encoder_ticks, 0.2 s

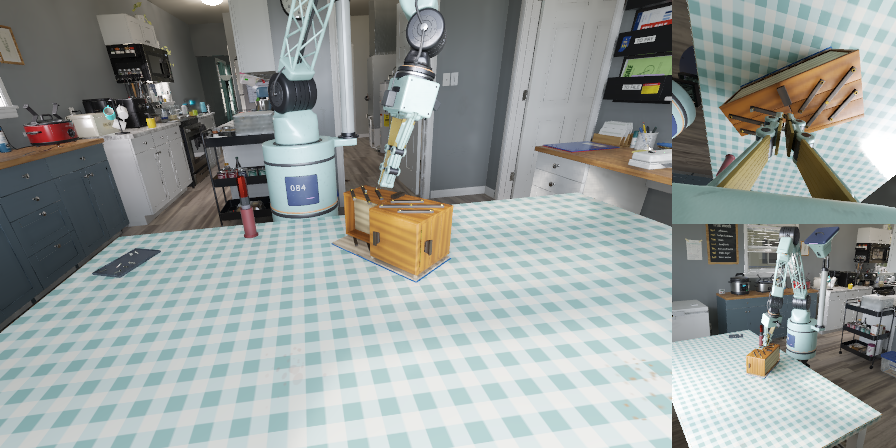R joints -34 32 128 -30 31 145, 531 234 205, 4 -28 -96, 100 10 1, 6. Torso joints 155. Base. Camera 1326 29 430, -92 7 -39, 10 99 -6
1660,2406,3503,1706,2403,3703,6,155,0,0,2048

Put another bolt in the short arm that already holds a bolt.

1664,2417,3508,1708,2380,3700,5,155,0,0,2048
